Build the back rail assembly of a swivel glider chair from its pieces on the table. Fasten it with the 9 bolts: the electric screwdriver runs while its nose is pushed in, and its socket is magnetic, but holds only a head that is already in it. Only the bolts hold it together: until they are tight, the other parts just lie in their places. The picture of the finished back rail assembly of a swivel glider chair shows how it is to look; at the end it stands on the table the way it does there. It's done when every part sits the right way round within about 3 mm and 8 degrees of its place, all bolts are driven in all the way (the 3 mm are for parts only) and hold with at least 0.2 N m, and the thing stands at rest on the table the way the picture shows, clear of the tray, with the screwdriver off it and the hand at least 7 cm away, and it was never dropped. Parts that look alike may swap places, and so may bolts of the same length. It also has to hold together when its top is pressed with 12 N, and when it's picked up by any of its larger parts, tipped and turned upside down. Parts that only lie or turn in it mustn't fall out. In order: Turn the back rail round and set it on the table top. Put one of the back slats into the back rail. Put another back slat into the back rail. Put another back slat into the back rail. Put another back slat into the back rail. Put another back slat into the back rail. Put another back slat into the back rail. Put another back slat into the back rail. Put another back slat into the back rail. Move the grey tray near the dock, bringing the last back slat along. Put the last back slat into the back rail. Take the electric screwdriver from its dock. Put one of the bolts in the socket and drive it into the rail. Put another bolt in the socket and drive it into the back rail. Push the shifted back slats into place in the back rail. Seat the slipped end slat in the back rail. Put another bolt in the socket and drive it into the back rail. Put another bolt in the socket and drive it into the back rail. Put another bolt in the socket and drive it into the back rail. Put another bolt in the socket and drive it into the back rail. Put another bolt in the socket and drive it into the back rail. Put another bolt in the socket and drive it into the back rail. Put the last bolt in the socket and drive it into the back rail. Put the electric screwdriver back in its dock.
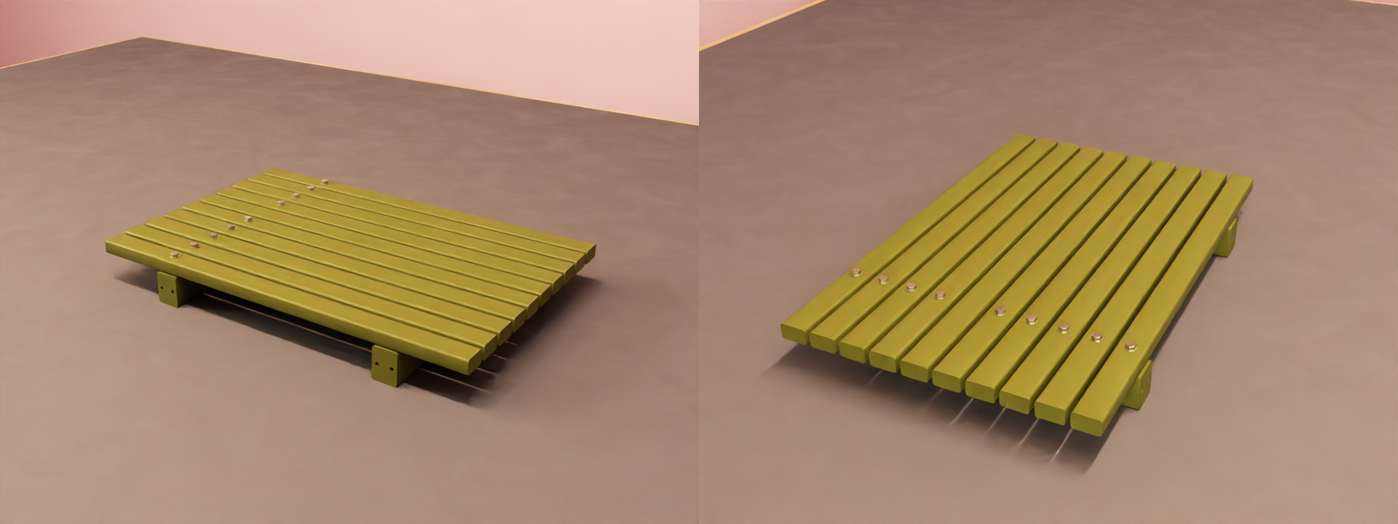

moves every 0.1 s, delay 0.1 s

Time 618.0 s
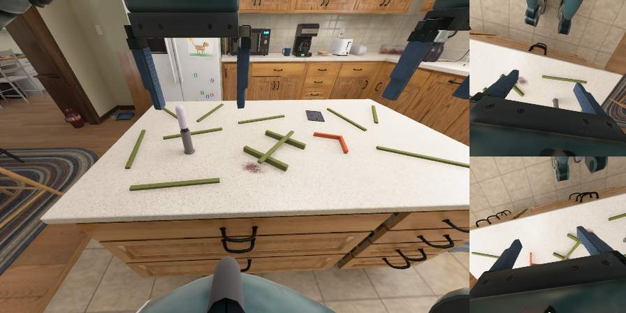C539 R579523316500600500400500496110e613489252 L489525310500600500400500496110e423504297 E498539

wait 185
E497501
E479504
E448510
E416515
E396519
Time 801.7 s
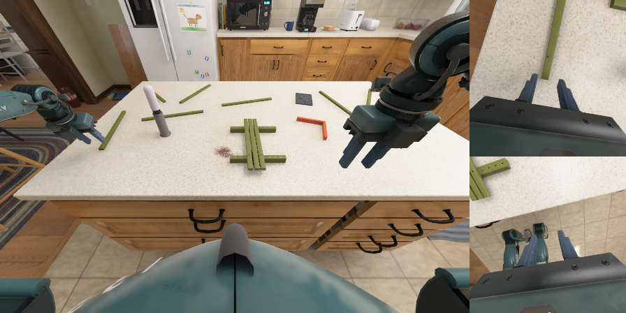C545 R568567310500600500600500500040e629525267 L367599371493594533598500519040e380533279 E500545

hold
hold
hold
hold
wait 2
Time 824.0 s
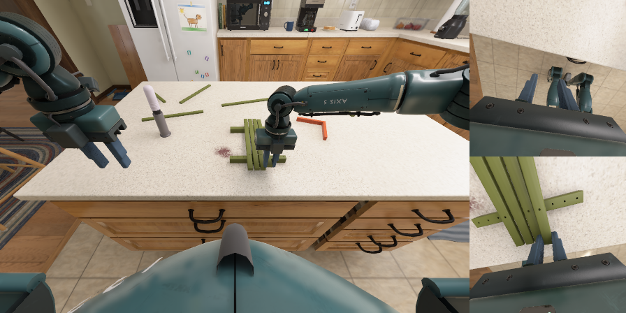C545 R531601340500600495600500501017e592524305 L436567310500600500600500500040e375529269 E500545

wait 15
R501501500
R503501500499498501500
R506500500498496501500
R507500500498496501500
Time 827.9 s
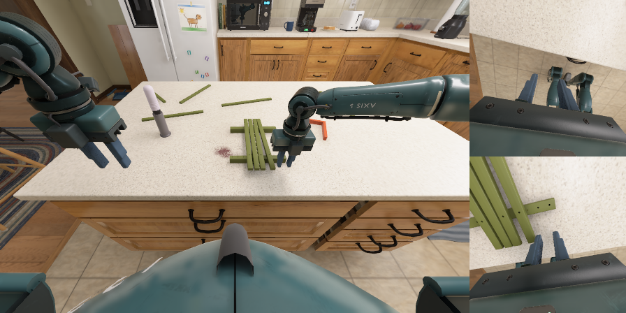C545 R543601340499600500600501502022e602524299 L436567310500600500600500500040e375529269 E500545

R492504500
R492501500
R493500500
R495500501
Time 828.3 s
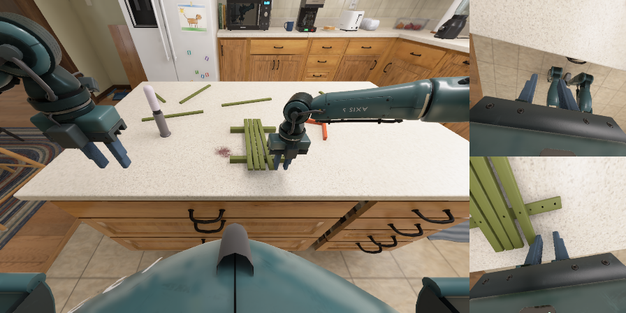C545 R540603340500600500600500502022e600525301 L436567310500600500600500500040e375529269 E500545

R496500501
hold
hold
R503499500
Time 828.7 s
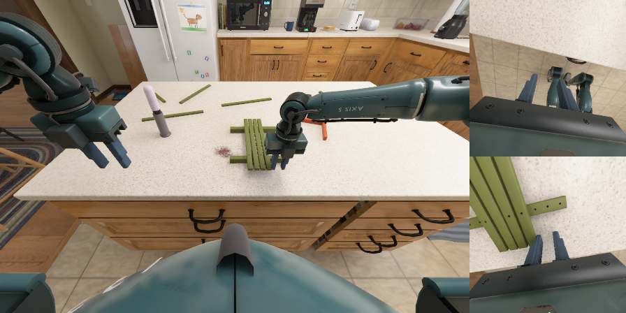C545 R538603340500600500600501502022e599525301 L436567310500600500600500500040e375529269 E500545

R505496500
R505490500
R503485501
R501480500
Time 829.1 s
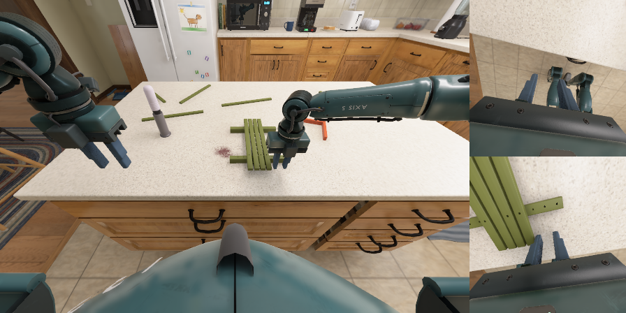C545 R540601340499600500600501502022e600524300 L436567310500600500600500500040e375529269 E500545

R500481500
R500488500
R500497500
R500500500
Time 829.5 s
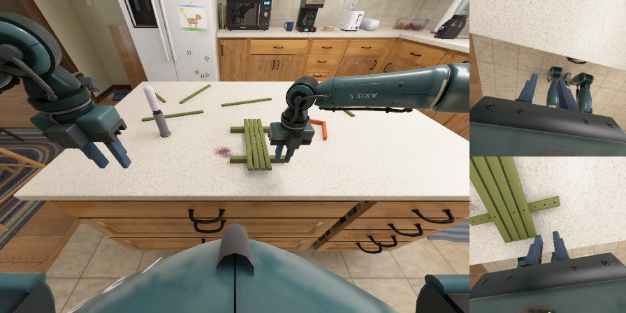C545 R540594340499600500600501502022e601521299 L436567310500600500600500500040e375529269 E500545

hold
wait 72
R503497497500500500505
R509491490
R516485483500501500505
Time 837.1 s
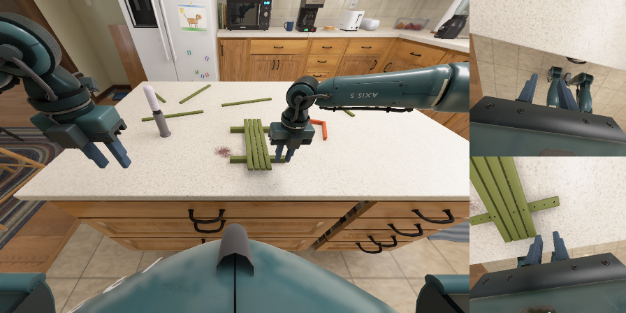C545 R540594339500600500600500502024e601521298 L436567310500600500600500500040e375529269 E500545

R522480477
R525476473500500500504
R525474471
R526474471499501500505e526494467
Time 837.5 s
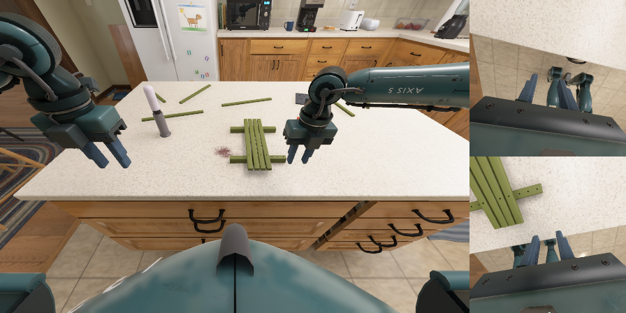C545 R549586330499600500600501501033e611518289 L436567310500600500600500500040e375529269 E500545

R527474472
R527474472
R525474474
R521477478500500500500
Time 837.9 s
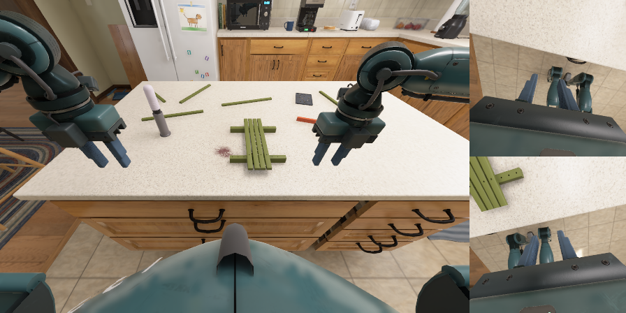C545 R560574318499600500600501500038e622517275 L436567310500600500600500500040e375529269 E500545

R516483482
R510490489499500500505
hold
hold
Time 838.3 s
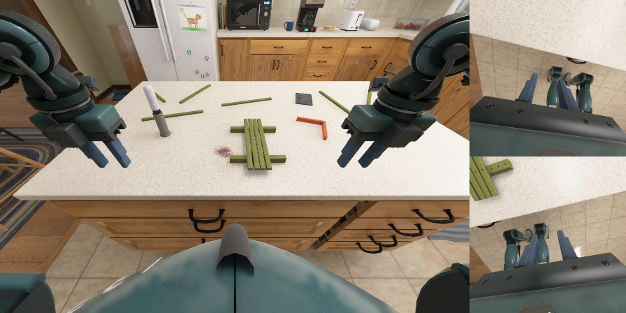C545 R567567310499600500600501500043e628519265 L436567310500600500600500500040e375529269 E500545

R500500500500500499497
hold
hold
hold
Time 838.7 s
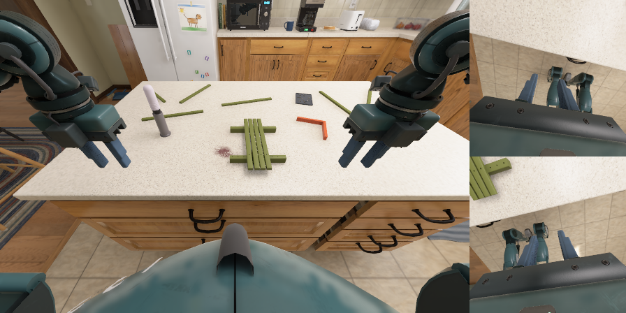C545 R568567310499600500600501500040e628519265 L436567310500600500600500500040e375529269 E500545

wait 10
B500499501
B499497503
B498493506
B497489509
B497485512
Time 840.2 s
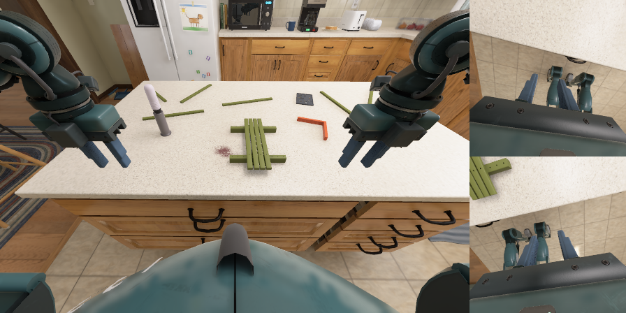C545 R568567310500600500600500500040e628519265 L436567310500600500600500500040e375529269 E500545

B496481515
B495478517
B494475520
B493472522
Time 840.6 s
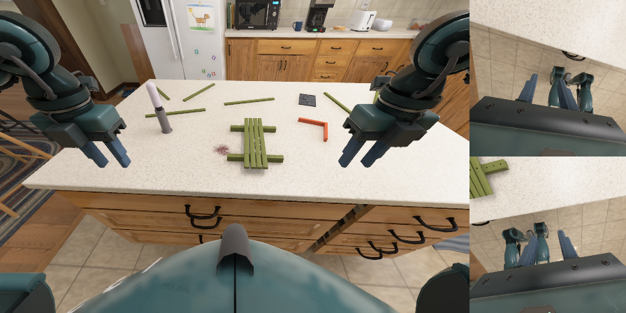C545 R568567310500600500600500500040e627519265 L436567310500600500600500500040e374529270 E500545

B493469525
B493467527
B493465528
B492464529
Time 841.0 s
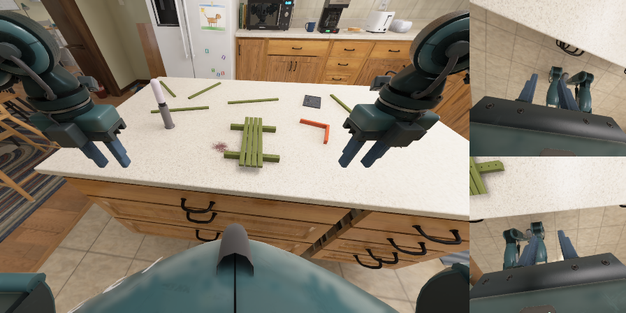C545 R568567310500600500600500500040e626519264 L436567310500600500600500500040e374529271 E500545

B491463530
B491462531
B492461532
B492460532
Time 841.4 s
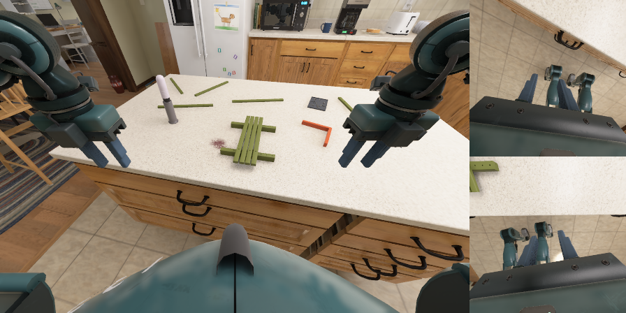C545 R568567310500600500600500500040e626519265 L436567310500600500600500500040e373529271 E500545

L500500500 B492460532
B491462531
B491463530
B492464529
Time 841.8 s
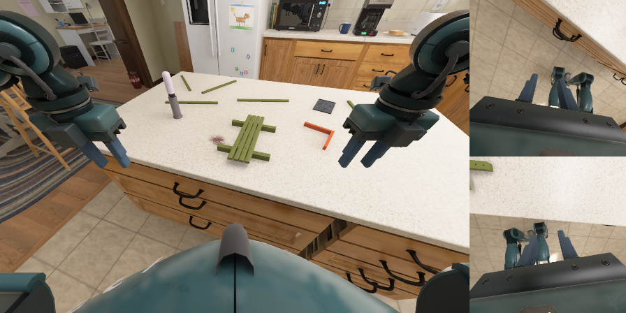C545 R568567310499600500600501500040e628519265 L436567310500600500600500500040e375529269 E500545

B493465528
B493467526
B493470524
B494473522
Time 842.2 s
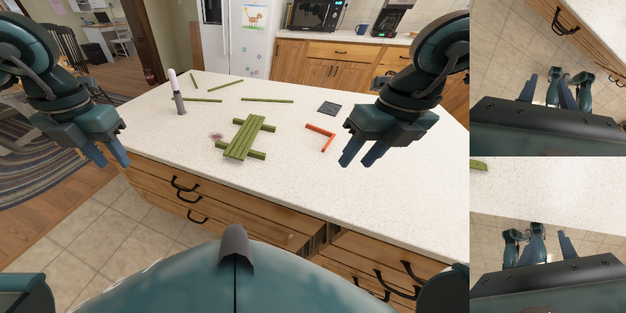C545 R568567310499600500600501500040e628519265 L436567310500600500600500500040e375529269 E500545

B495476520
B495479517
B495482515
B496486511
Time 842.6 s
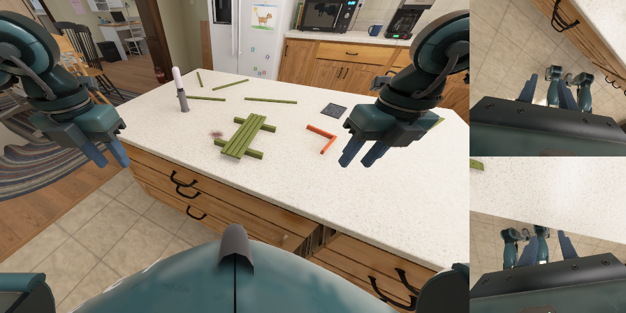C545 R567567310499600500600501500040e627519265 L436567310500600500600500500040e374529270 E500545

B498490508
B499494505
hold
hold
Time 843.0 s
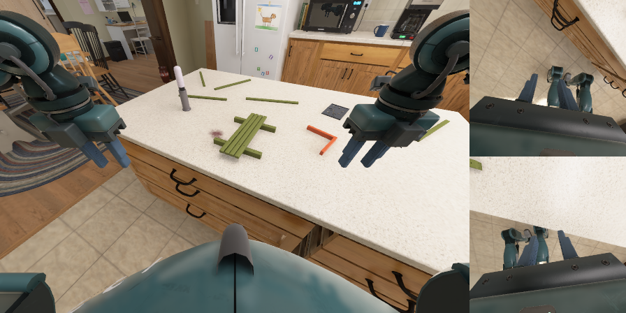C545 R567567310499600500600501500040e628519265 L436567310500600500600500500040e375529269 E500545

hold
hold
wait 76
R502501502
R511504508503501500500
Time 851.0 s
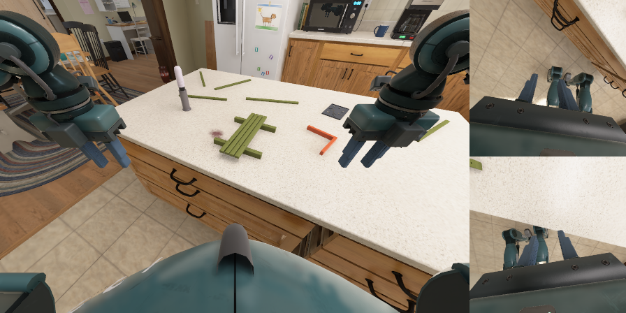C545 R568567310499600500600501500040e628519265 L436567310500600500600500500040e375529269 E500545

R522507516506502499500
R531511524508503499500
R536514529509503499500
R539514531510503498500
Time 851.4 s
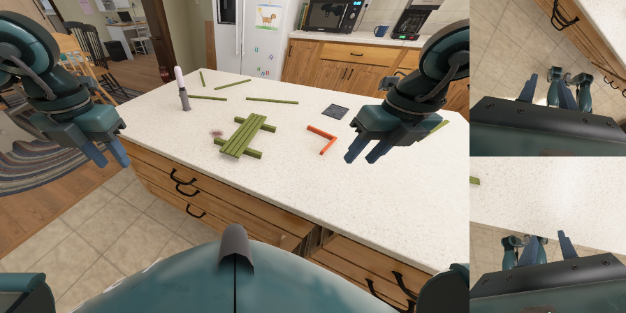C545 R576569317500600507600500498040e630523262 L436567310500600500600500500040e375529269 E500545

R539513531511503498500
R540514531510504498500
R541515532510504498500
R540514533511503498500
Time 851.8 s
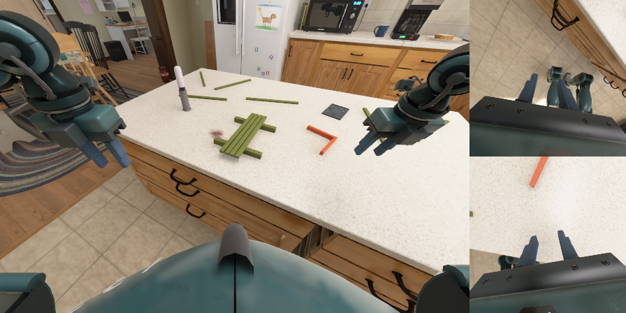C545 R593575330503598521600498493040e633530257 L436567310500600500600500500040e375529269 E500545

R538513532511503498500
R539513532511504498500e501503497
R540513533511504498500
R540512533511503498500
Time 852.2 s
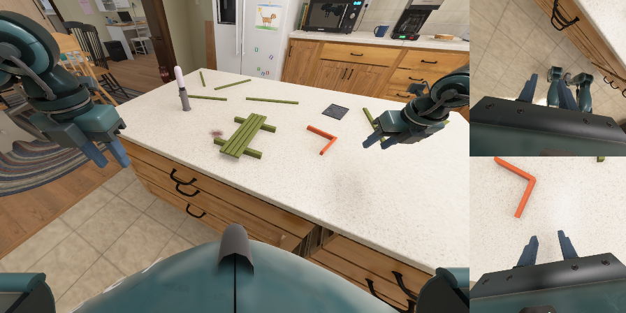C545 R610582344507593535599497487040e634533255 L436567310500600500600500500040e375529269 E500545

R540513531511503498500
R539513531511503498500
R539513532511504498500
R538512531511504499500
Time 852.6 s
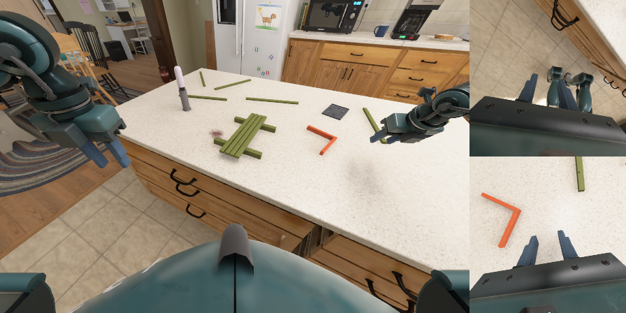C545 R627587357512587549598497482040e634534257 L436567310500600500600500500040e375529269 E500545

R538511530511503499500
R539512531511503498500e494501518
R539513532511504498500
R538514532511504498500
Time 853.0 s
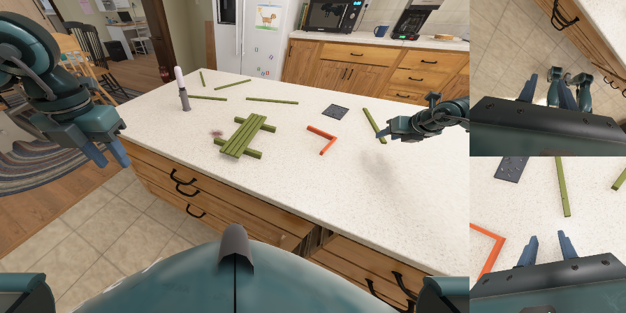C545 R644593370516578560597498477040e632536263 L436567310500600500600500500040e375529269 E500545

R536513529511503499500
R529509524509502499500
R521506517506502499500
R510502510
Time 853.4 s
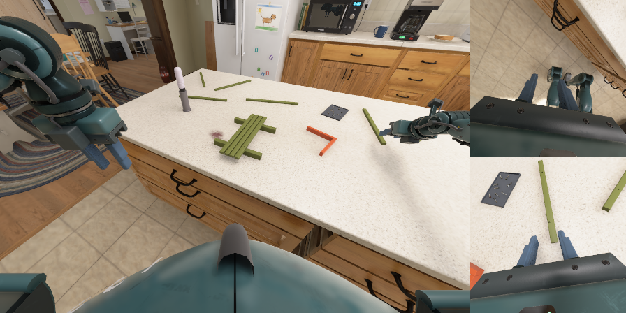C545 R659599381520569570596500472040e627541273 L436568310500600500600500500040e375529269 E500545

R503500504502501500500
hold
hold
hold
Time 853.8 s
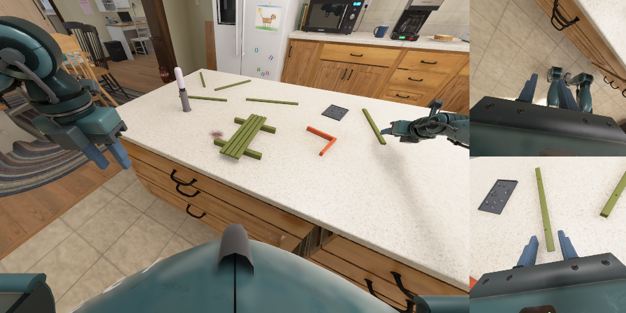C545 R662600384522566572596500471040e626543276 L436568310500600500600500500040e375529269 E500545

hold
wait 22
R500503500500500500503
R499509499
R498515498500500500494
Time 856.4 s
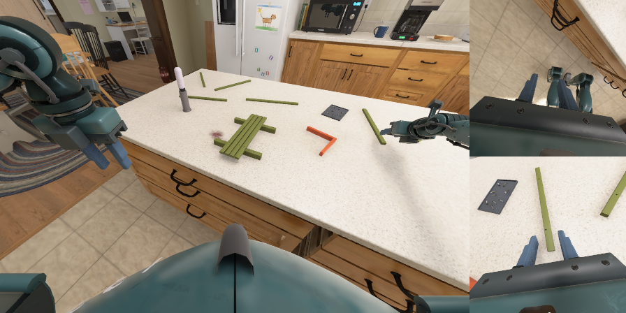C545 R662600384522566572596500471043e626543276 L436568310500600500600500500040e375529269 E500545

R498518497
R499517498500500500489
R500515499
R500511500
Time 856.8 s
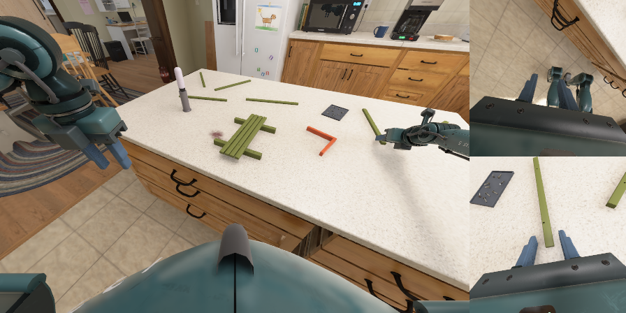C545 R661608383522566572596500471043e625547277 L436568310500600500600500500040e375529269 E500545

hold
hold
R500503500499500500468
hold
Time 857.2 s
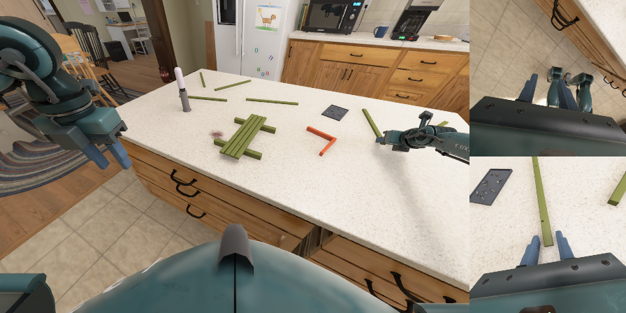C545 R661609383522566572596500471024e625547277 L436568310500600500600500500040e375529269 E500545

hold
hold
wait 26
R500498500 L502501503502502500500
R500488500 L507504511506508499500
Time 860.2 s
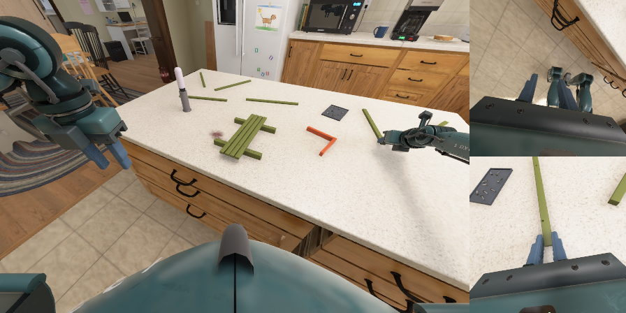C545 R661609383522566572596500471017e625547277 L436568310500600500600500500040e375529269 E500545

R497474500500500501500 L511507518509514498500
R491462500500501504500 L514508523512518498500
R483459498499502509500 L516509525515520497500
R473458496498503514500 L517509526516521497500
